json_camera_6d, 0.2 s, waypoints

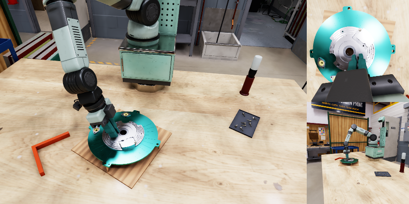R -142 110 702, 34 77 54, -18 61 -77, 8. Camera 600, 3 -78 -62
{"arm": {"position": [-0.142, 0.110, 0.702], "rotation": [0.922, -0.165, -0.349, -0.181, 0.614, -0.768], "gripper": 0.008}}

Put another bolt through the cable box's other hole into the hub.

{"arm": {"position": [-0.140, 0.110, 0.702], "rotation": [0.921, -0.160, -0.356, -0.190, 0.613, -0.767], "gripper": 0.023}}
